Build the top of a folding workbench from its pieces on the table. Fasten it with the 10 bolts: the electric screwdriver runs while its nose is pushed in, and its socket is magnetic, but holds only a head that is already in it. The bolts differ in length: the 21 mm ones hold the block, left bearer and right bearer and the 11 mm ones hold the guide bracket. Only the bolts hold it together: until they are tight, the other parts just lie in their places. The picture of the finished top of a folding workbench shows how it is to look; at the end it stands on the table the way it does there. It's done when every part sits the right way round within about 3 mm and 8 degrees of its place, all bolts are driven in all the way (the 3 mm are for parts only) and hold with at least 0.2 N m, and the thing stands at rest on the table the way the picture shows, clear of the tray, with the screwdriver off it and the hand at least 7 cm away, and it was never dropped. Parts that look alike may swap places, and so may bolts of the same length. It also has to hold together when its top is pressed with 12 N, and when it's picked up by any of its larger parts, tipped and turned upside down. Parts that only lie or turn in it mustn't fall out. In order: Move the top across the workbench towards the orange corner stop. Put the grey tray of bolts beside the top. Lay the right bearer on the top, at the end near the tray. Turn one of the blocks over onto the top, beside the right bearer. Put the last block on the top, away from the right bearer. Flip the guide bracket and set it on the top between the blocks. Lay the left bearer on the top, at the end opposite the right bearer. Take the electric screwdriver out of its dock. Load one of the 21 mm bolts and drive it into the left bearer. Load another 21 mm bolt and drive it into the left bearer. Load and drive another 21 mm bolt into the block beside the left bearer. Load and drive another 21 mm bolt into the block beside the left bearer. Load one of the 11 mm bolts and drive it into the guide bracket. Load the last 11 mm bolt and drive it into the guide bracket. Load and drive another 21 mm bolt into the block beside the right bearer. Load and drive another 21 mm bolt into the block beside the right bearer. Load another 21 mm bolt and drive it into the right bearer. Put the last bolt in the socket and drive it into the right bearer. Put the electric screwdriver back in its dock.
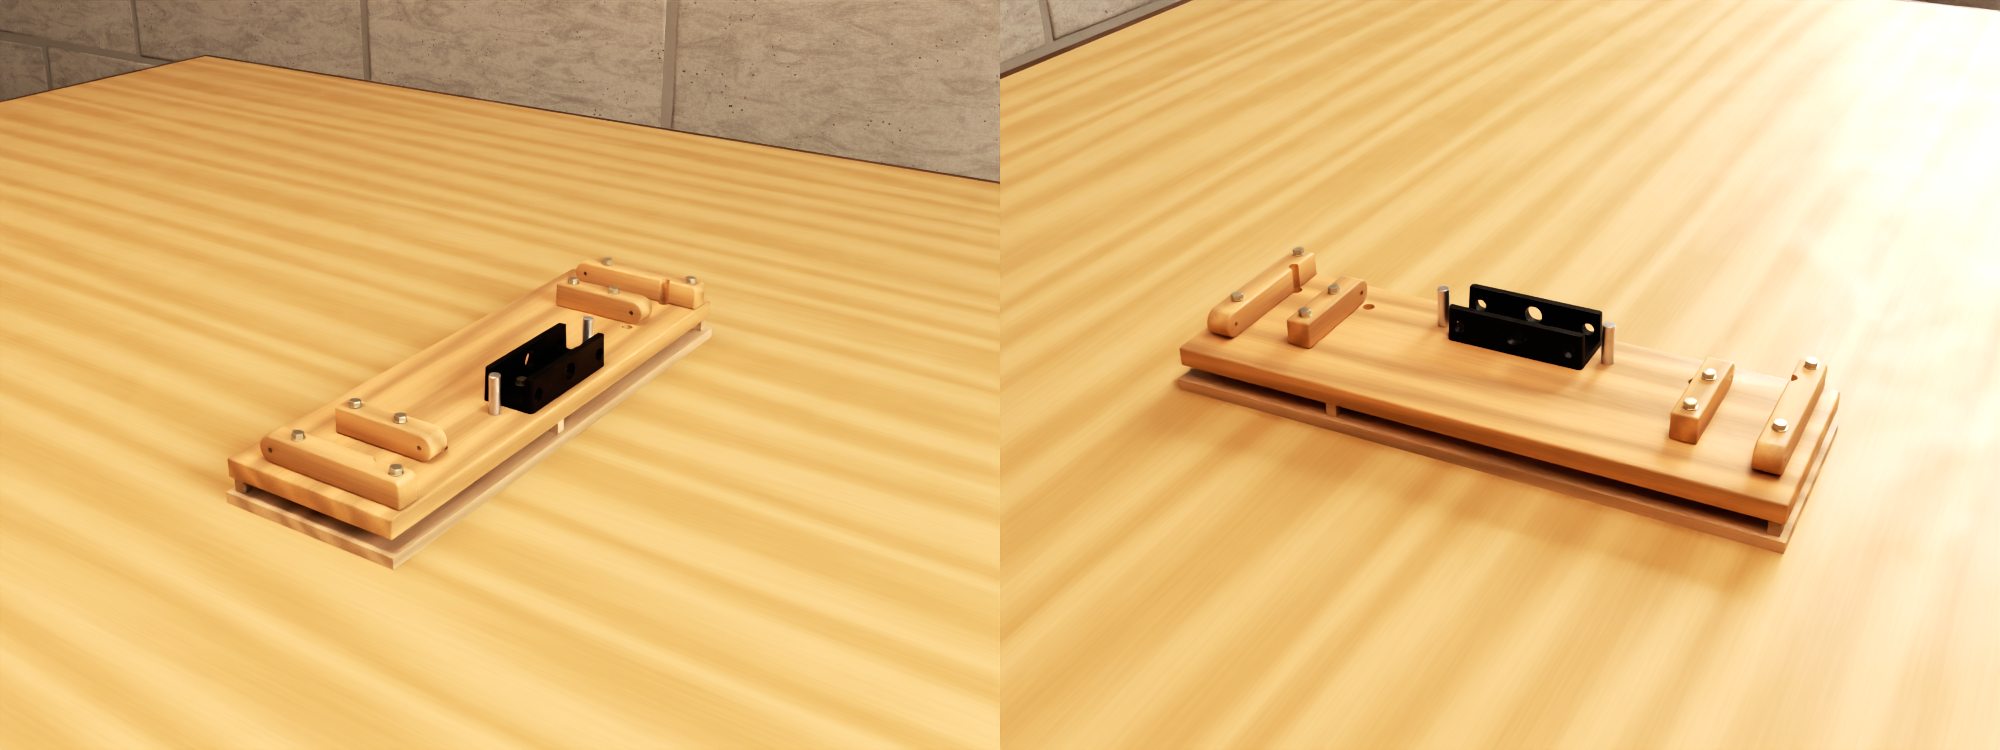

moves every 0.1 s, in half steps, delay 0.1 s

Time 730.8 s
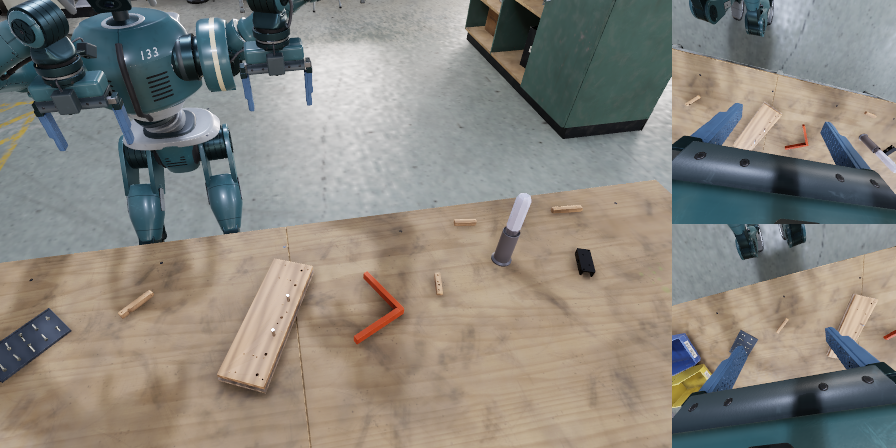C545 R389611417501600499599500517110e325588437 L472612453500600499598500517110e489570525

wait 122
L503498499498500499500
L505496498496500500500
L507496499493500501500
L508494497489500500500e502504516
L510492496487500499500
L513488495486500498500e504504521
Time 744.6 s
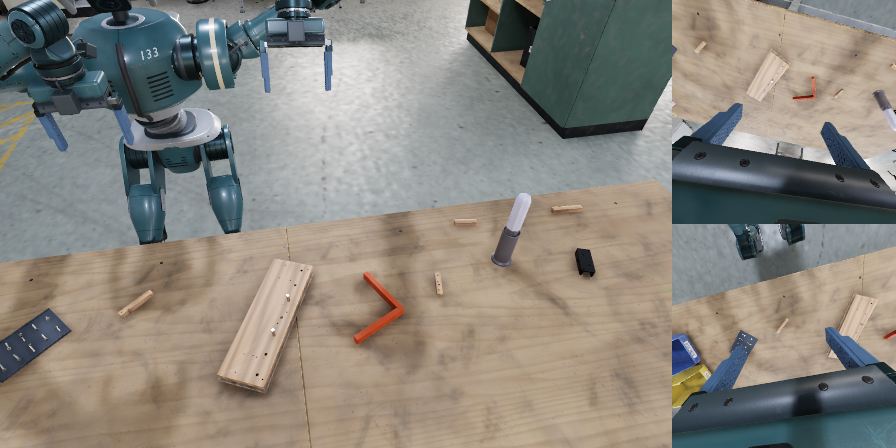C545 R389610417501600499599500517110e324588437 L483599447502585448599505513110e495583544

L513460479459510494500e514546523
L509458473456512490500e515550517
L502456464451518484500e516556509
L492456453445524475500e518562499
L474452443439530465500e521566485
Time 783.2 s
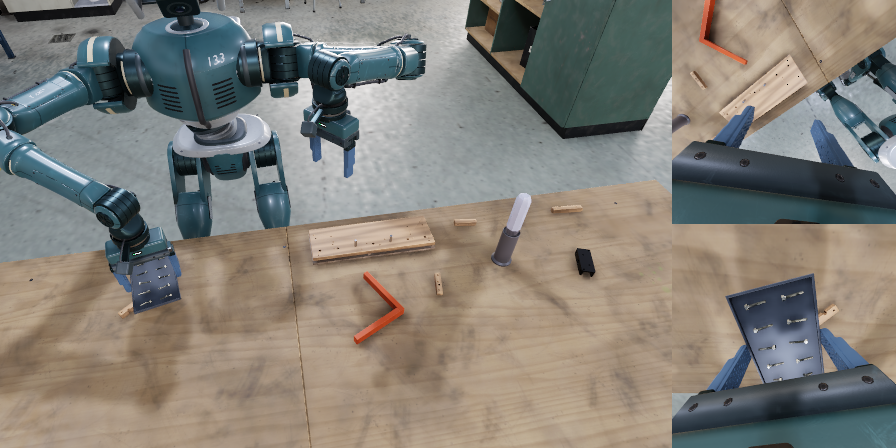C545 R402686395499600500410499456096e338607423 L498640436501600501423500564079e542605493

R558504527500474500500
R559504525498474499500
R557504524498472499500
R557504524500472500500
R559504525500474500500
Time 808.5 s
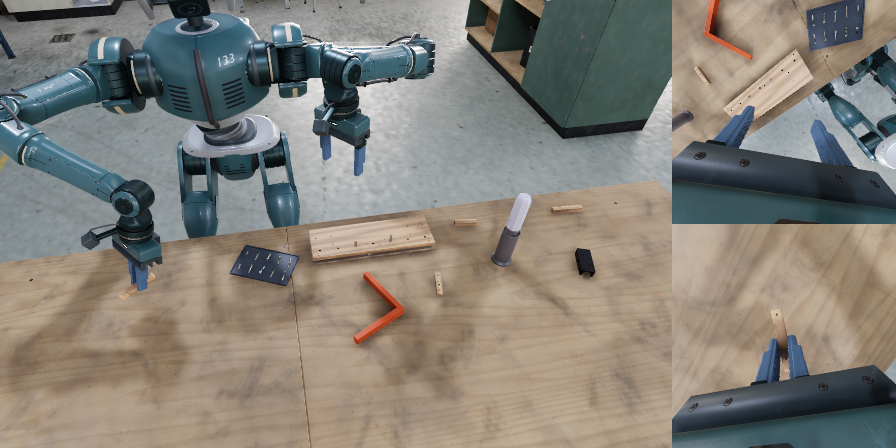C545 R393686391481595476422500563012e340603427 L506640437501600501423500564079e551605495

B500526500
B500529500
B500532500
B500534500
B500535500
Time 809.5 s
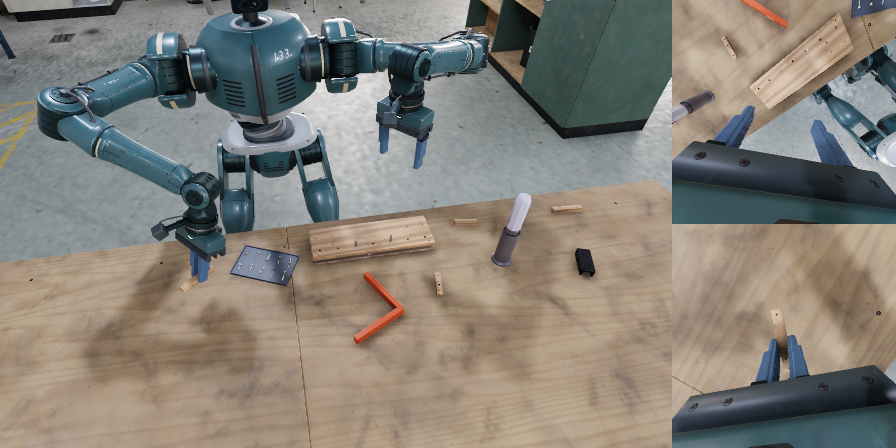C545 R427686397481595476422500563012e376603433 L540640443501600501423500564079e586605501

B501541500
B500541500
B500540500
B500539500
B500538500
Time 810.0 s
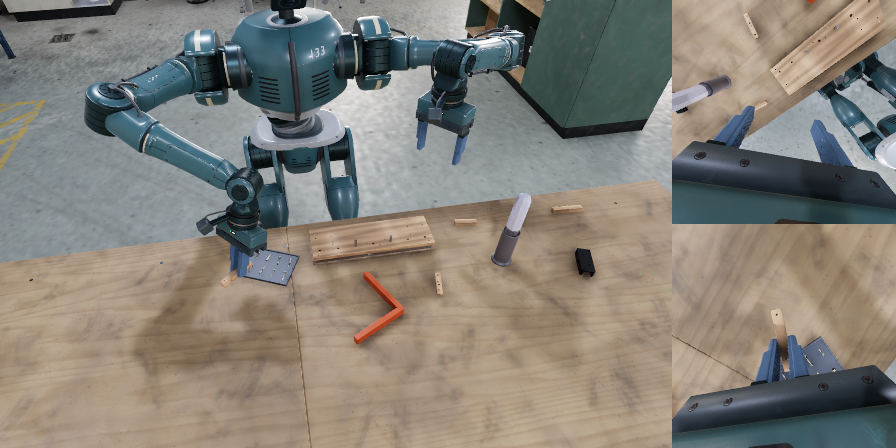C545 R448686400481595476422500563012e397603437 L561640447501600501423500564079e607605504

B500537500
B500535500
B500533500
B500531500
B500529500
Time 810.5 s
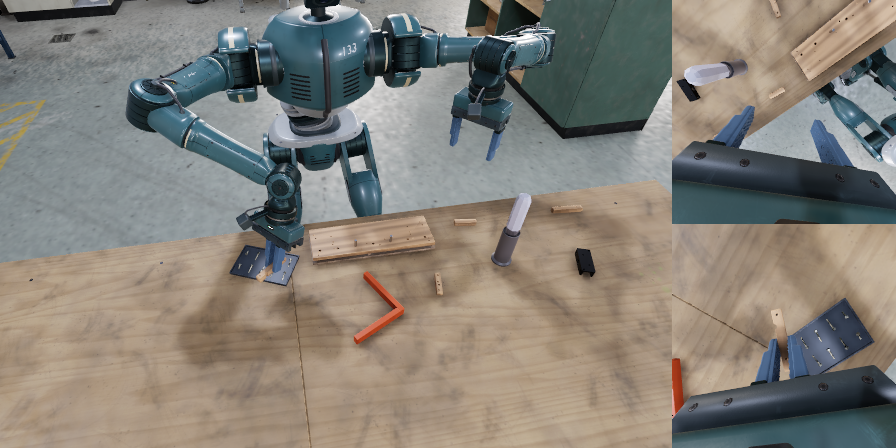C545 R467686403481595476422500563012e415603440 L579640450501600501423500564079e625605507

B500527500
B500524500
B500521500
B500518500
B500515500
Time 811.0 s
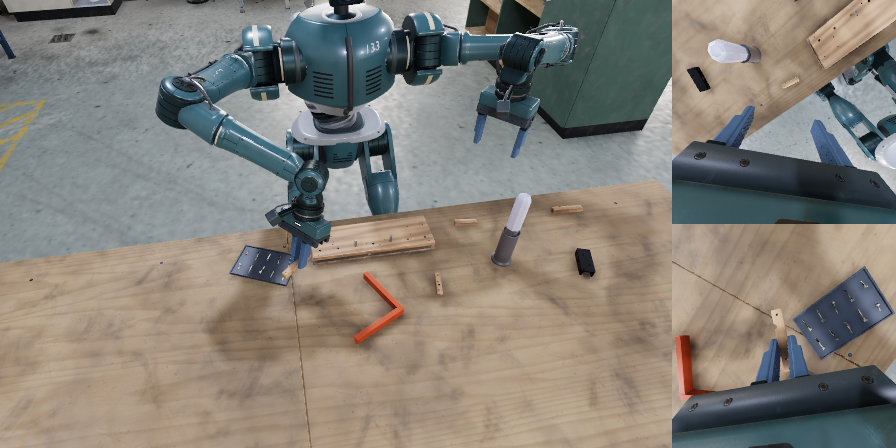C545 R480686406481595476422500563012e427603442 L592640452501600501423500564079e637605510

B500512500
B500509500
B500505500
hold
hold
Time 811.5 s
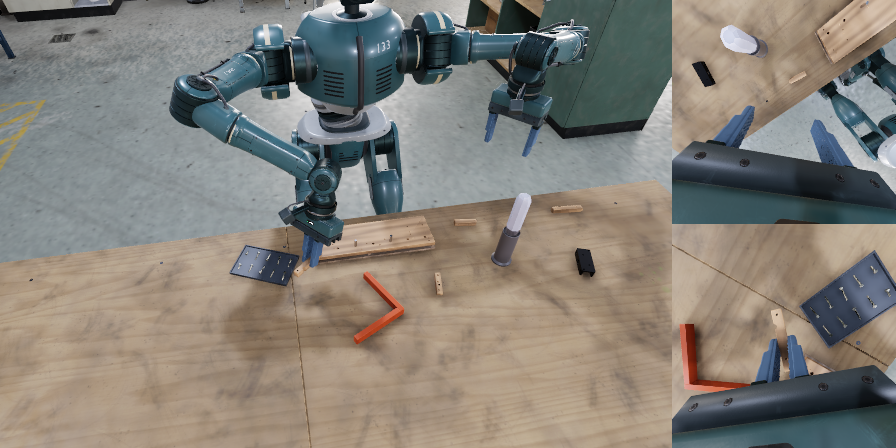C545 R485686407480595476422500563012e431603442 L597640453501600501423500564079e641605510

hold
hold
hold
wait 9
R500498504500494500500
R502498512500488500500
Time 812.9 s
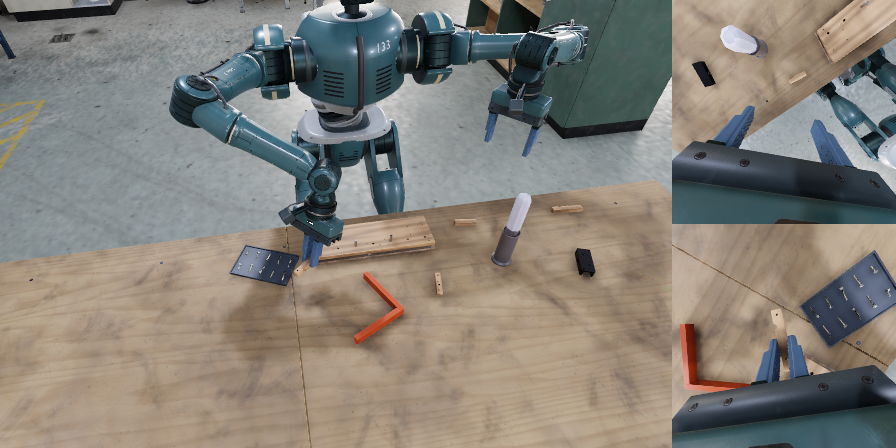C545 R484686407481595476421500561012e430603443 L597640453501600501423500564079e641605510

R504496526503476499500
R508494538503462499500
R509492551503450499500
R509492560503442499500
R510494563501438498500e469488517
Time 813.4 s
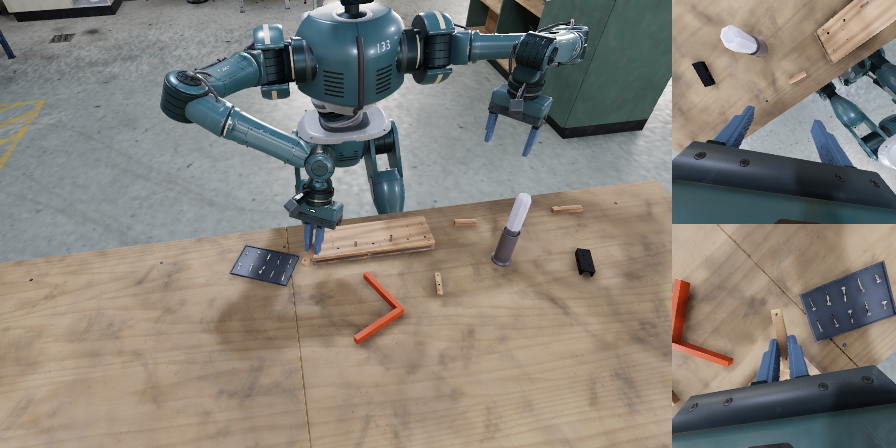C545 R486684418491596472404499529012e424601445 L597640453501600501423500564079e641605510

R511496561500438500500
R510504554498448499500
R508514542498458499500
R507524531498472499500
R506528518500484500500
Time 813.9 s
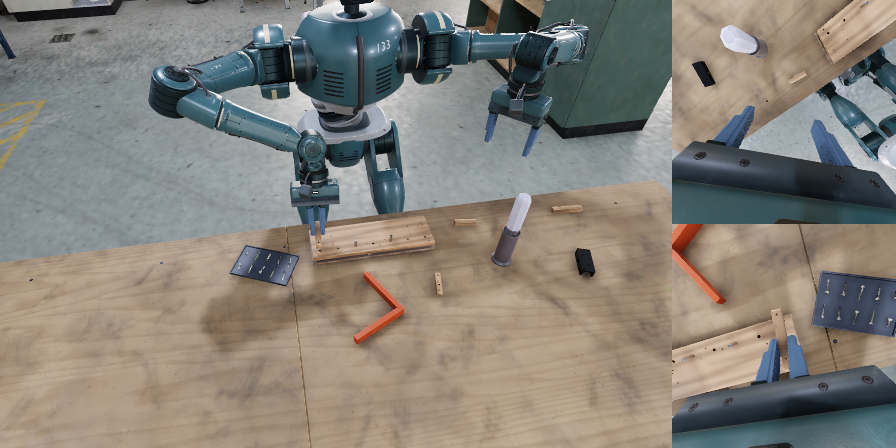C545 R489686430504595470401500486012e419601448 L597640453501600501423500564079e641605510

R501524507500494500500
R500518500
R500510500500500500500
hold
hold
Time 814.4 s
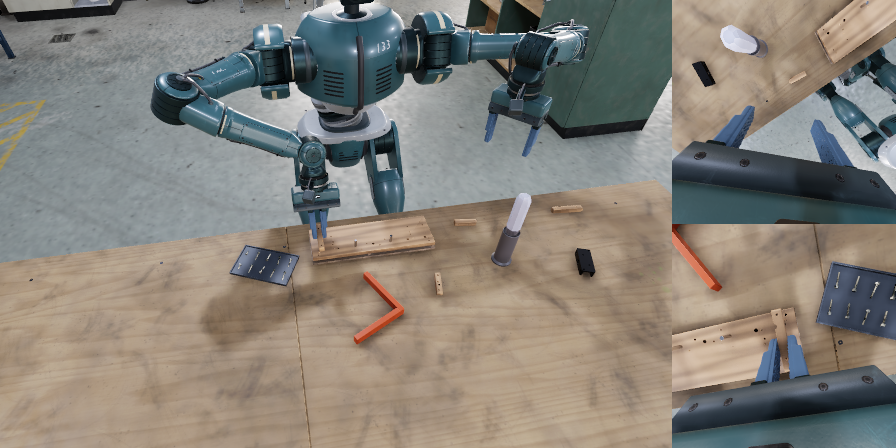C545 R489690431505595470401500483012e419604447 L597640453501600501423500564079e641605510

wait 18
R498502499
R494506500
R489510500
R489516500
R492518499e498504499
R494516498
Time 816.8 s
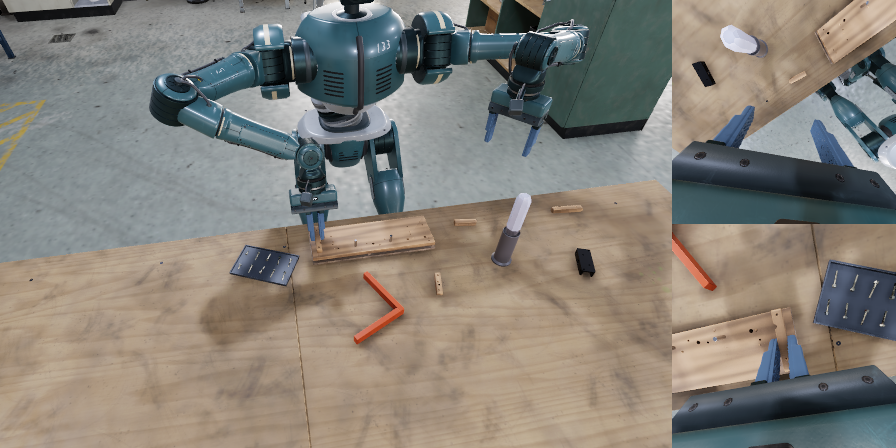C545 R487693431505595470401500483012e418605447 L597640453501600501423500564079e641605510

R498510499
R500508500
R500504500
hold
hold
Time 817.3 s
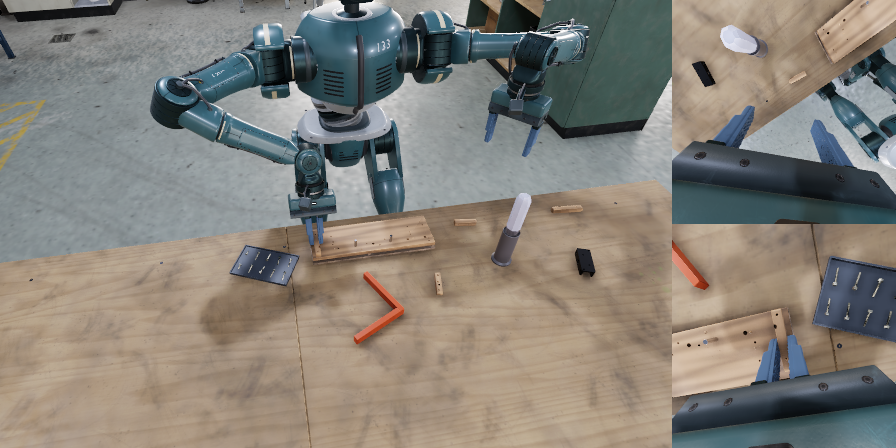C545 R487695431505595470401500483012e418606447 L597640453501600501423500564079e641605510

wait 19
R500496500
hold
R502498501
R502502501
R502504501
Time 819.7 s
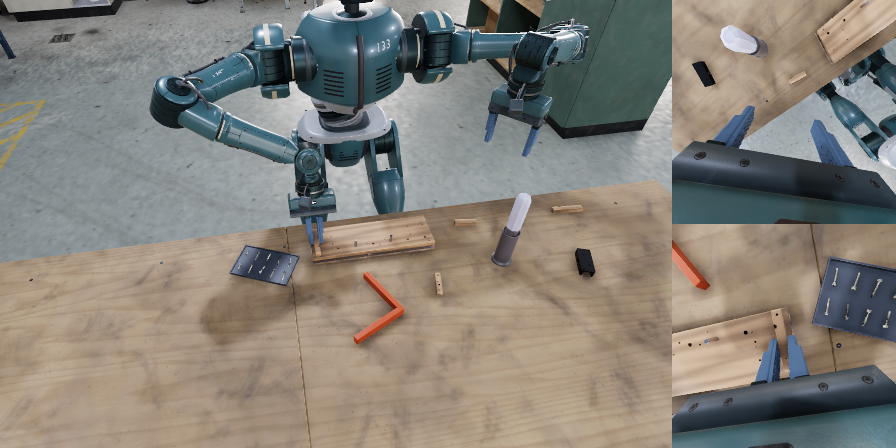C545 R487695431505595470401500483012e418606447 L597640453501600501423500564079e641605510

R500506500
hold
hold
hold
hold
R502504501
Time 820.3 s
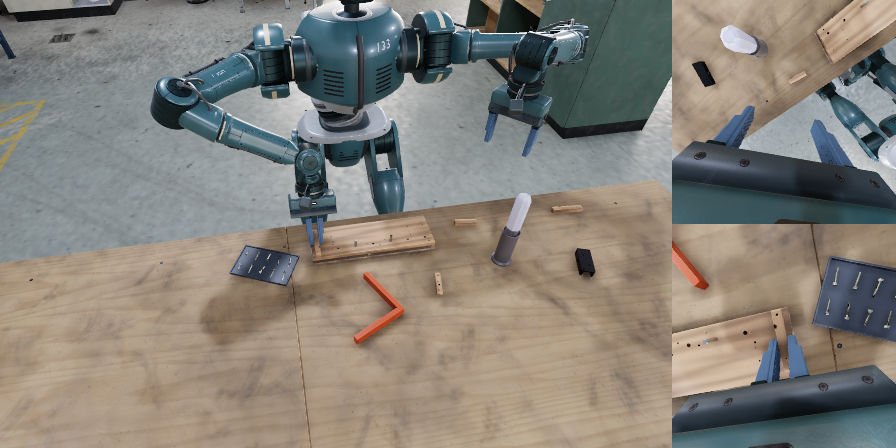C545 R487695431505595469401499483012e419606447 L597640453501600501423500564079e641605510

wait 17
R502504501500500500514
R502502501
R502498501
R500490500
R500480500
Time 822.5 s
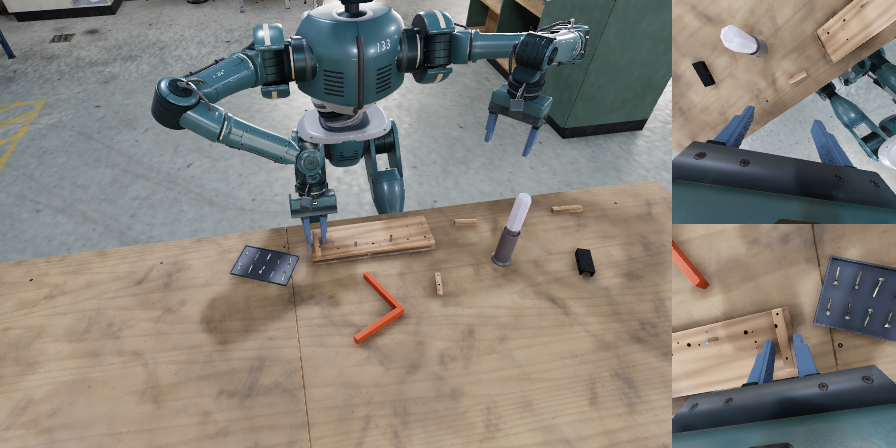C545 R487694431505595470401499483026e419606447 L597640453501600501423500564079e641605510

R498470499
R498466499
R501466498
R502476501e497480507
R500488500
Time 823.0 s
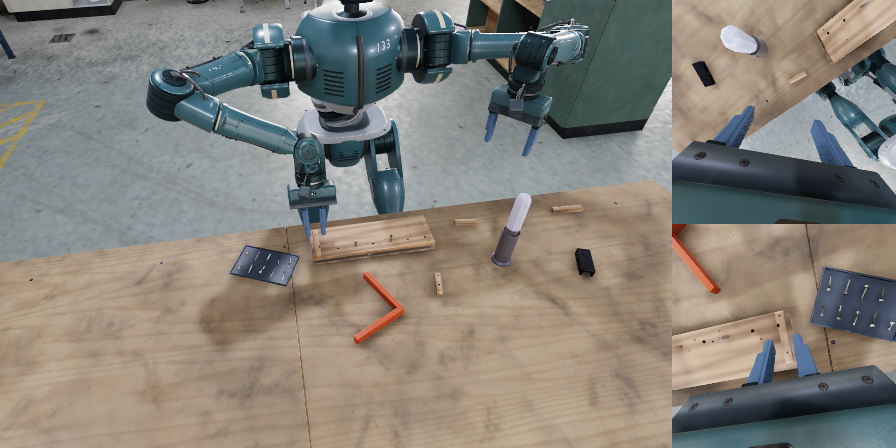C545 R487687431505595469401499483026e417601449 L597640453501600501423500564079e641605510

hold
hold
hold
hold
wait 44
R500498500500500500504
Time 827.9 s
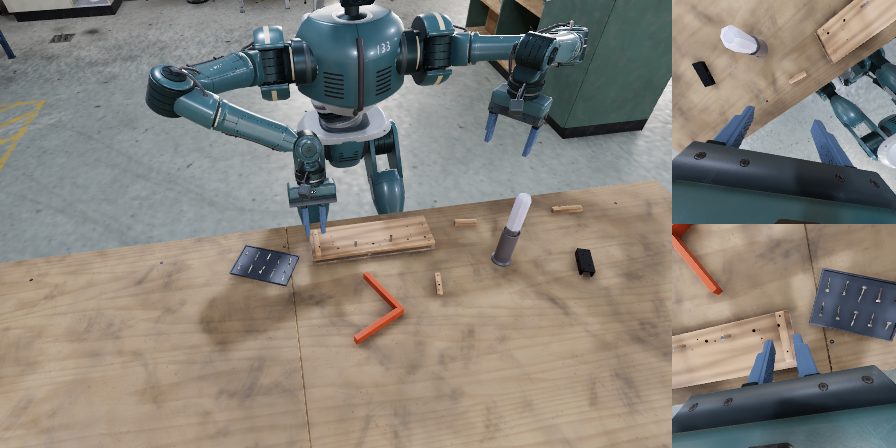C545 R487686431505595469401499483026e417601449 L597640453501600501423500564079e641606510

R500490500 L494504493500494500500
R500480500500498500508 L485508483500488500500
R494464498502494501500 L475516468500478500500
R484448497505488504510 L467524456500470500500
R470434498508478508500 L456530445500460500500
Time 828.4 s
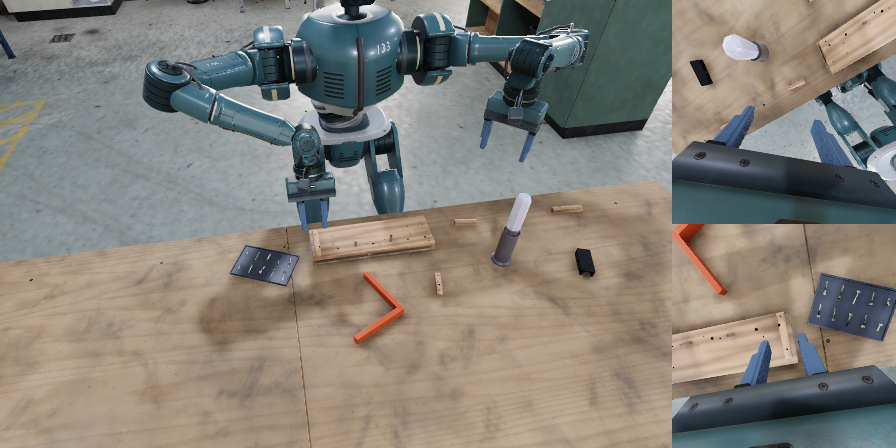C545 R486679431505596471402498479047e414597452 L592643447501600501415500552079e638606503

R460426498511468509512e453466545 L448536437498454499500
R449426498512462512500 L445540434498450499500
R441426497514458513513 L445542434498450499500
R440430494514454513500 L449548435500450500500
R440432492515452511512 L450552438500450500500
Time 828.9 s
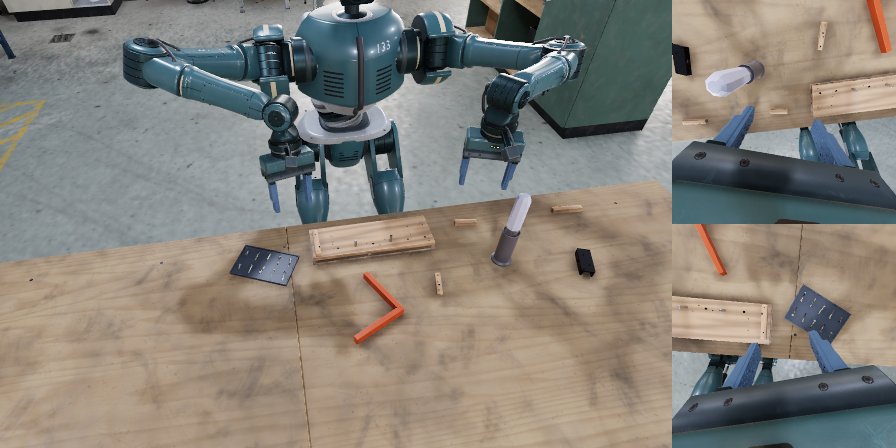C545 R472660430503598483416493447070e401592465 L579653430501600501401500511079e628607486

R442432493516454509500 L453558441498450499500
R442432493516454509500 L454564444497450501500
R445438492514458508500e486492522 L458568445497450501500e455522457
R451446492513464505500 L462570447498450499500
R463460495509472504500 L461568449498450499500
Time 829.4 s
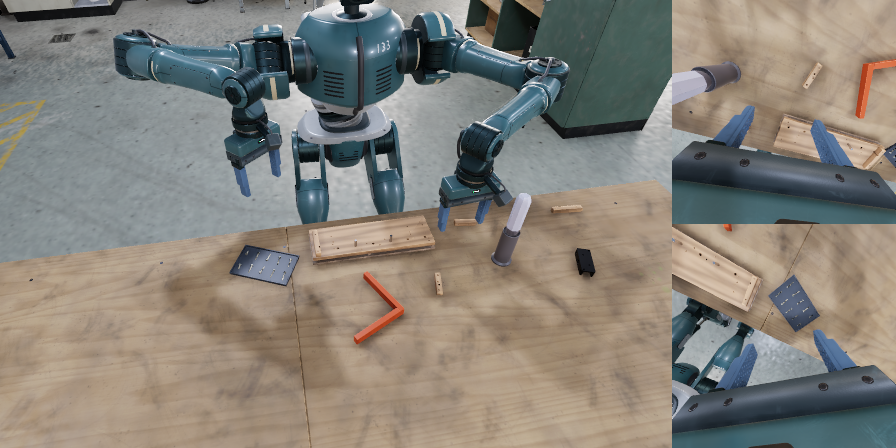C545 R458643428500600497443498418080e395591472 L567670415500600501406501465079e615612473

R477476499506482502500 L461568449498452499500
R487488499504492502500 L466560453498456499500
L471552460499462502500
L480538470499472502500
L487526479498482499500
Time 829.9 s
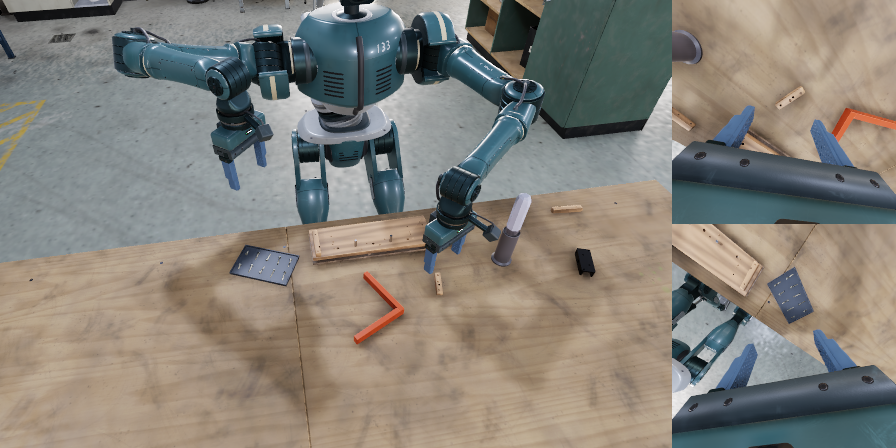C545 R454639428500600500450500414080e394591473 L559685404500600501425500434079e602620465

L495512491498490499500
L499504497
hold
hold
hold
hold
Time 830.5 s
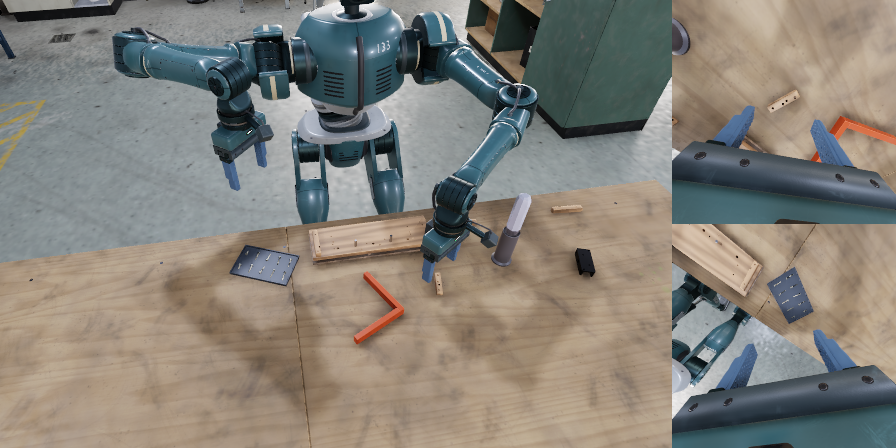C545 R454640428499600500450500414080e394591473 L558687402500600500428500431079e600621464

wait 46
L500500500500506500500
L500502500500512500500
L500504500500526500500
L501506498500540500500
L501508498500554500500
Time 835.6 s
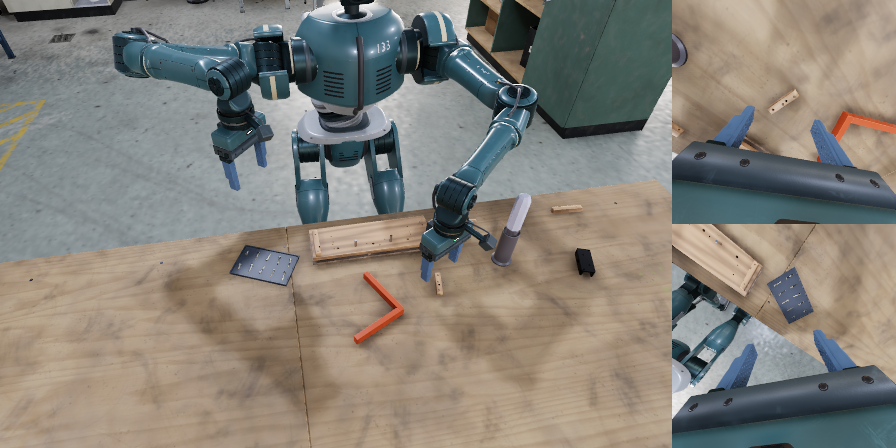C545 R454640428499600500450500414080e394591473 L558687402500600500417500445079e600621464

L503508499500564500500
L502508501500570500500
L502508501500572500500
L500510500500572500500
L503508499500572500500
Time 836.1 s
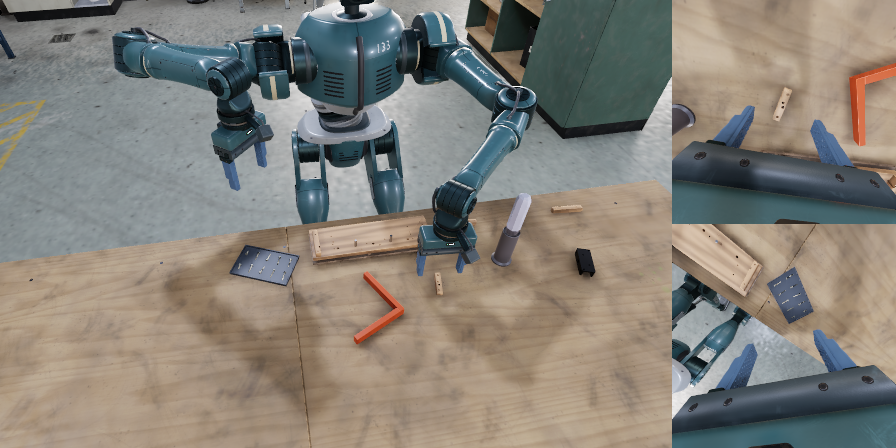C545 R454639428499600500450500414080e394591473 L558690402500600500400500504079e600623464

L503508499500572500500
L503508499500570500500
L503508499500572500500
L502510501500572500500
L500510500500572500500
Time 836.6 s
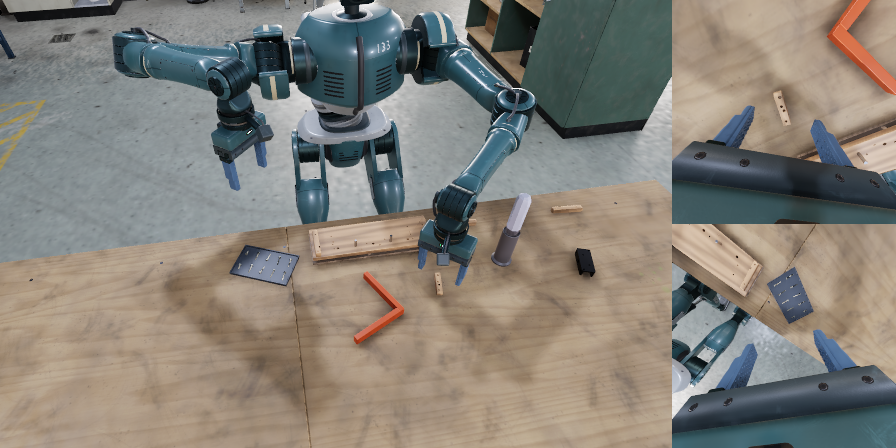C545 R454640428499600500450500414080e394591473 L559692402501600500423500564079e600624464

L501510498500572500500
L501508498500572500500
L503510499500572500500
L500510500499568502500
L500508500500560500500
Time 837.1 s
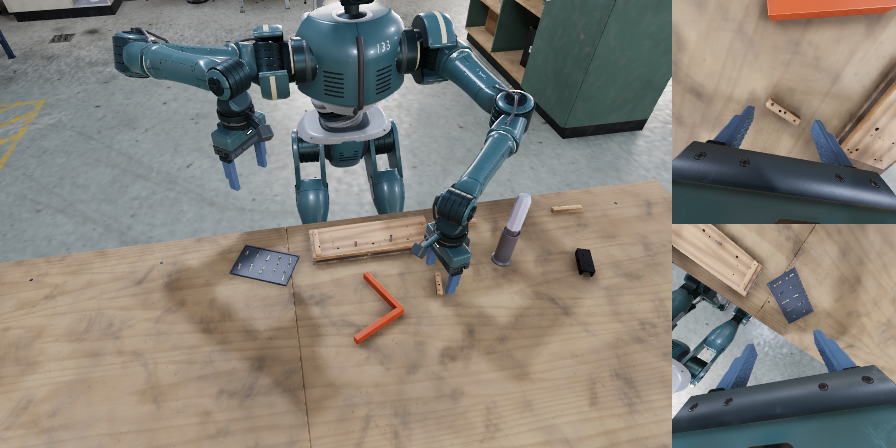C545 R454640428499600500450500414080e394591473 L559694402501600500477500597079e600625464

L500506500500548500500
L500506500500534500500
L503504499500520500500
hold
L500500500
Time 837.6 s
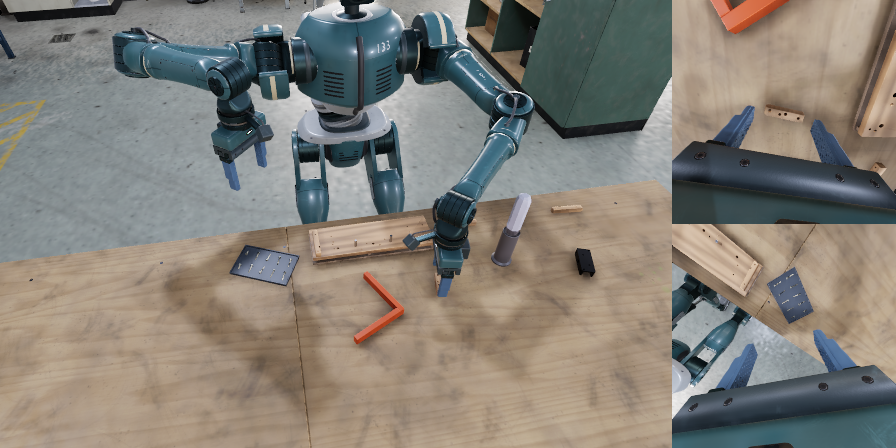C545 R454640428499600500450500414080e394591473 L559696402501600500505500600079e600626464

hold
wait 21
L500504500
L500510500
L499516502500502500500
L499518502
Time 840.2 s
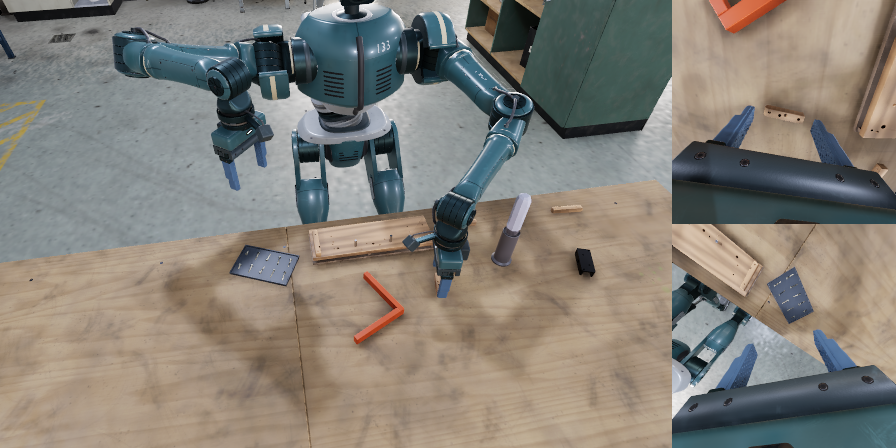C545 R454640428499600500450500414080e394591473 L559697402501600500505500600079e599627464

L498518499
L498518499
L500514500
L502510501
hold
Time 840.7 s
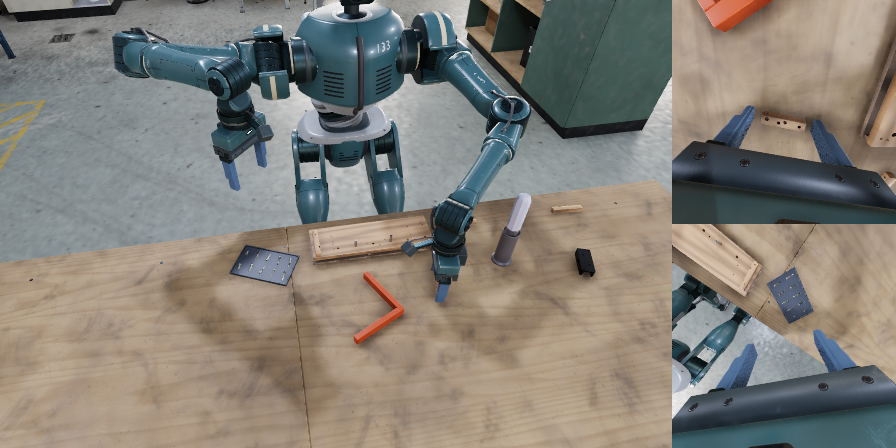C545 R454640428499600500450500414080e394591473 L559701403501600500505500600079e598629464

hold
L501500498500500500460
L501500498500500500460
L500500500500500500460
L500500500500500500460
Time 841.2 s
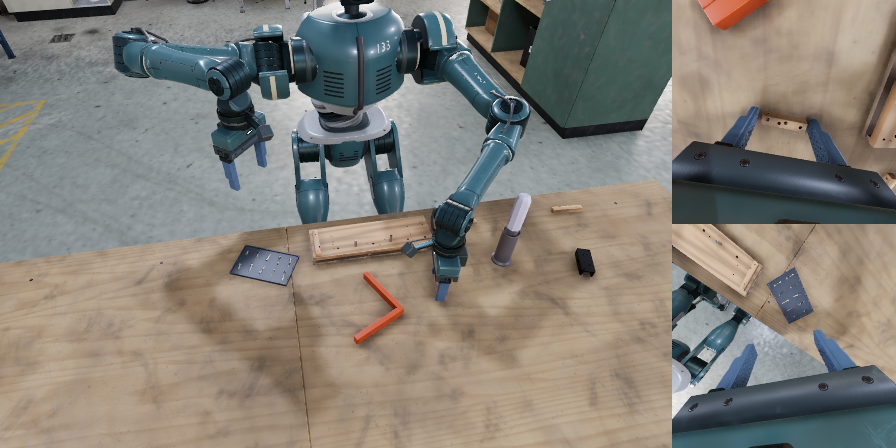C545 R454640428499600500450500414080e394591473 L559702402501600500505500600060e598629464

L500500500500500500460
L500500500500500500490
L500498500500500500490
L500494500500500500490
L500486500
L500478500
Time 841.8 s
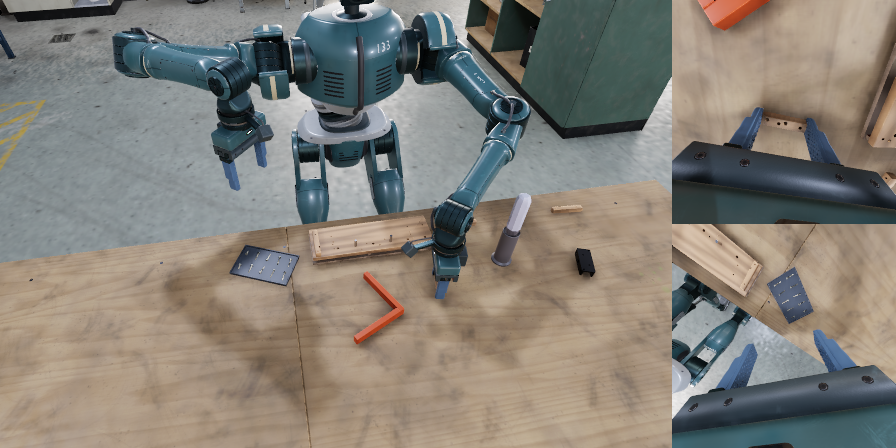C545 R454640428499600500450500414080e394591473 L559701402501600500505500600058e599628464

L500472500
L500472500
L500474500
L500484500
hold
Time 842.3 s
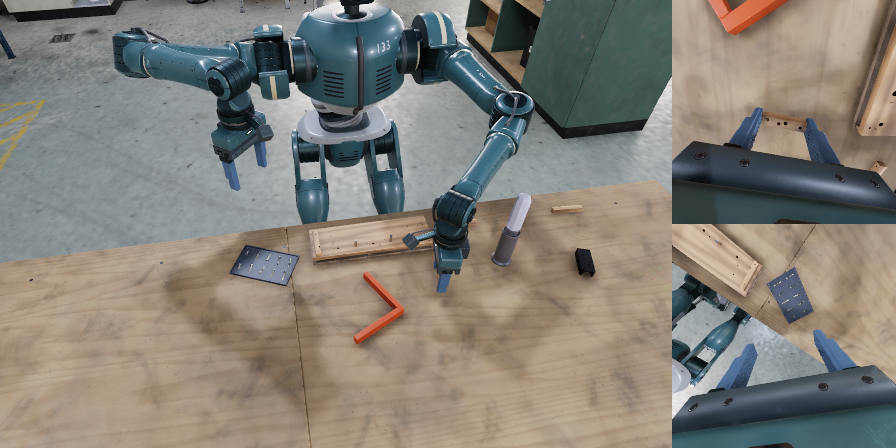C545 R454640428499600500450500414080e394591473 L559694402501600500505500600058e600625464

hold
hold
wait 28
R502500501500498500497 L499498502
R507504499502492496500 L492494510500498504500
R513508499502484490496 L482488516499496508500
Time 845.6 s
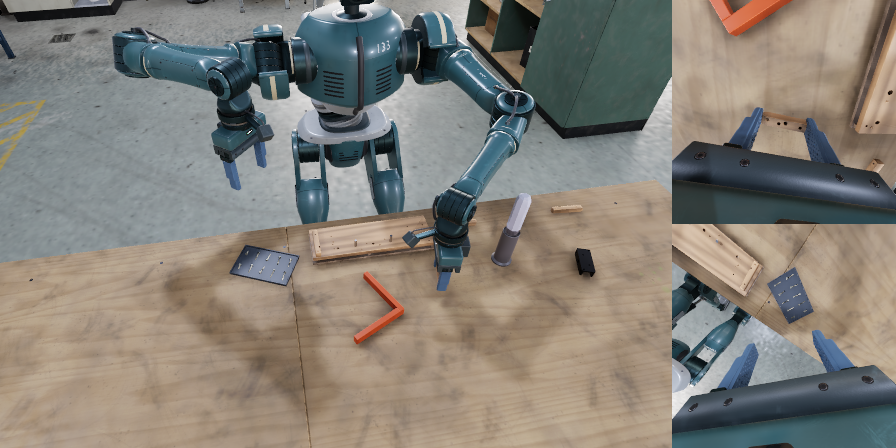C545 R455640428500600500452500412077e395592473 L558693403500600500505500600058e600625464

R522514499505472483500 L471480529497494516500e529490514
R532520501506460476496 L457472540498492525500
R540524502506450470500 L447468549496488540500
R545526502506444466496 L440466555495488552500
R548524500504442460500 L440462551494490560500
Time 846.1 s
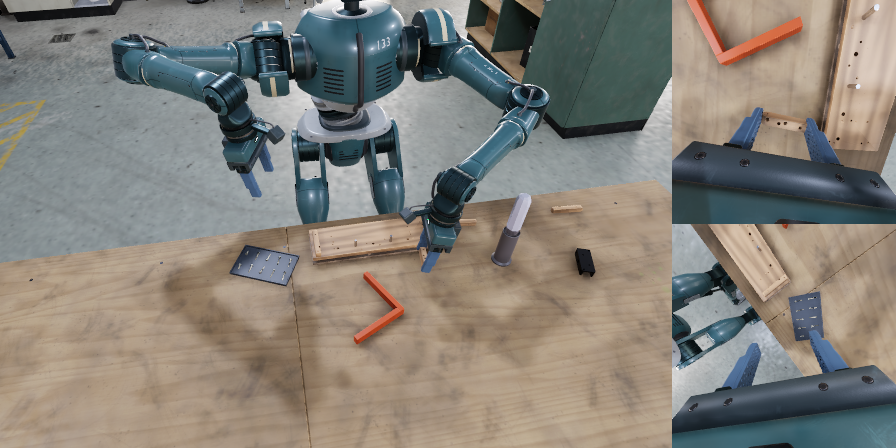C545 R464645428521597510489512401064e394595470 L547686414472596495496504600058e613625472

R548524500498442458496 L443462548494492565500
R548526500494444456500 L449464539495494569500
R548526499493446456496 L456464533494494571500
R548524499489448454500 L462466529495496569500
R548522499486450451496 L462466528493496569500
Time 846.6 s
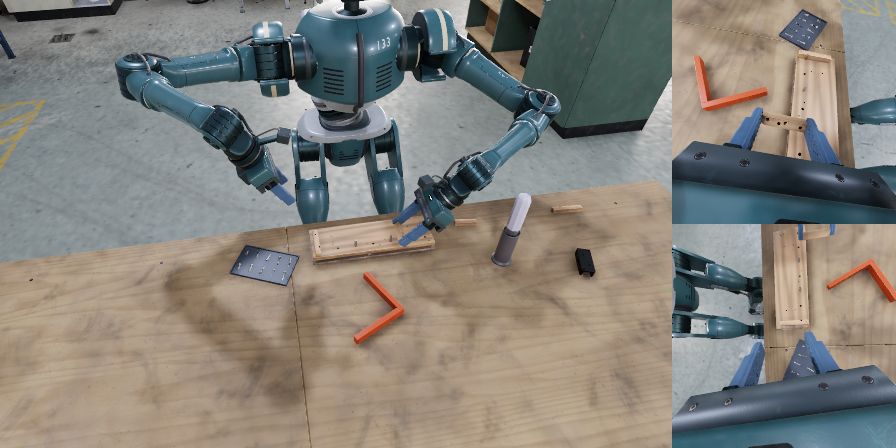C545 R477652428549584524542501409056e395604466 L534676424423563488487504599058e625639488

R546522498484452450500 L465466526492496570500e509580556
R546524498480454448496e511538483 L470468524493498569500
R546522498477458447500 L476472520496498561500
R546518498475462446497 L482474516495498552500
R546522498473464445500 L488482512497500538500
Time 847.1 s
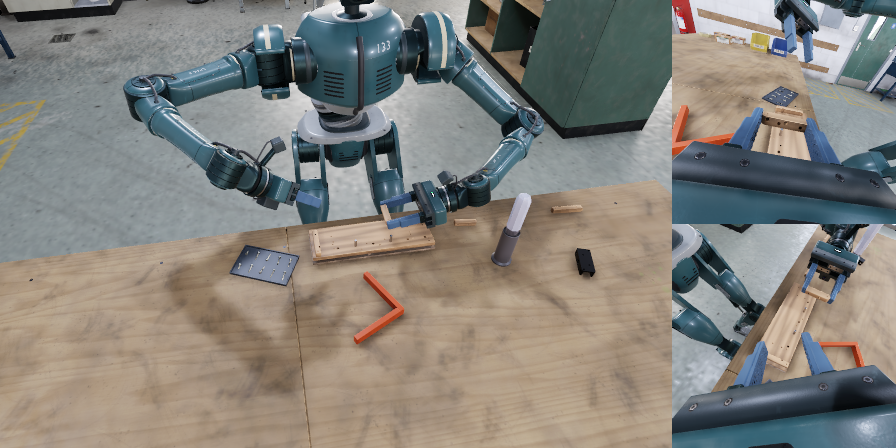C545 R489657428571561535566461436045e398614462 L527668430402511483483501599058e623659501

R546520498471468445496 L493490506496500524500
R544520499469470444500
R542520498468474443496 L497500501500500504500
R542520498466478442500
R542520498465484444500
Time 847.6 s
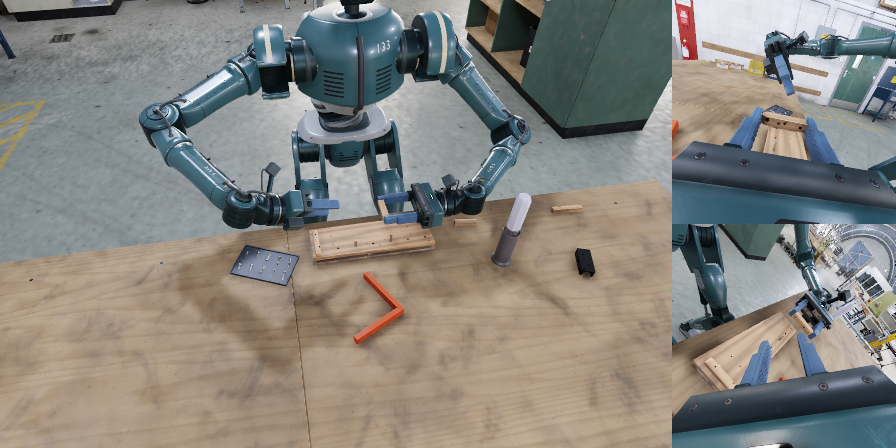C545 R501662427585531543546417469037e404630457 L526667431401500483483500599058e620664503

R534516497472490453500e527566498
R527512498478492465500e527578507
R522508499480494470500e535600519
R527510498482496471503e550620530
R537510500483496469500e578632537
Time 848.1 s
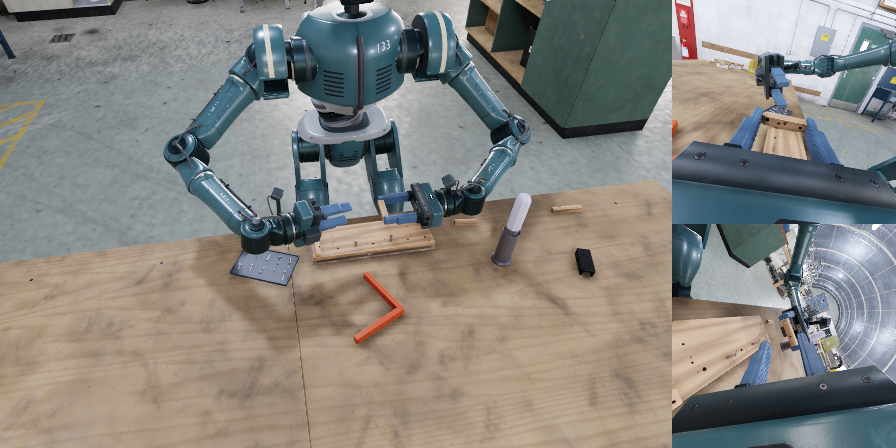C545 R509666427588510546516402491040e414653460 L526667431401500483483500599058e620664503

R545510502482498471494e600626540
R547508502487500479500e591588532
R544504503494502489500e566550519
R533498503498500495500
R523498503e525512502
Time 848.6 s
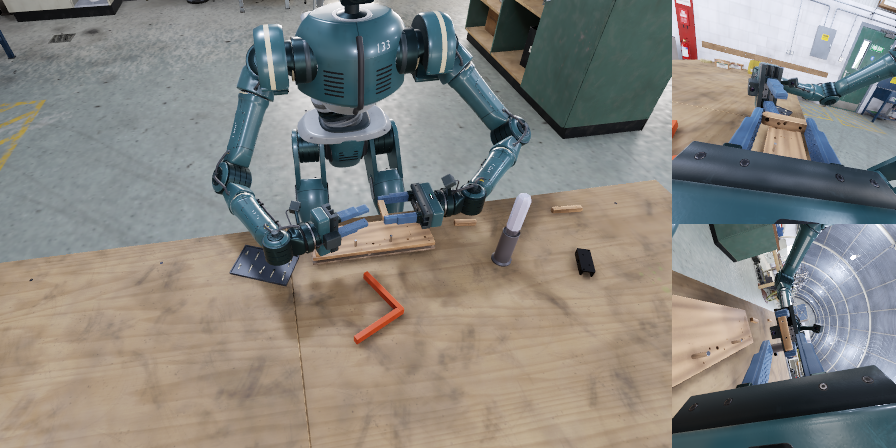C545 R520667428589500546500400500034e433673467 L526667431401500483483500599058e620664503

hold
hold
hold
hold
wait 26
R504500500
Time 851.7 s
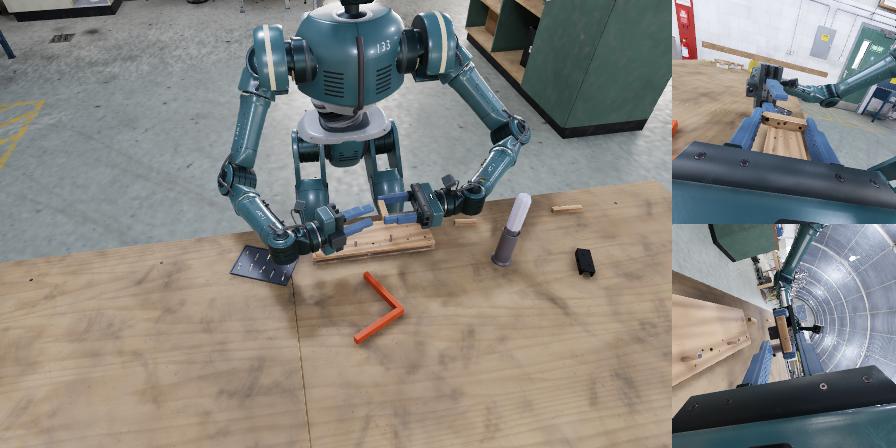C545 R521667428589500546500400500034e435674467 L526667431401500483483500599058e620664503

R508500501
R516500503
R522500505
R526500505
R524500506
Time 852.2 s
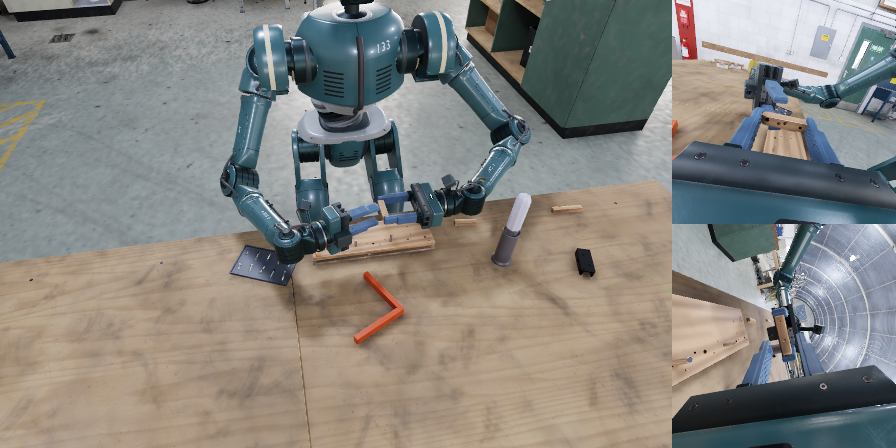C545 R525667429589500546500400500034e437674467 L526667431401500483483500599058e620664503

R518498503
R512498503
R508500501
hold
hold
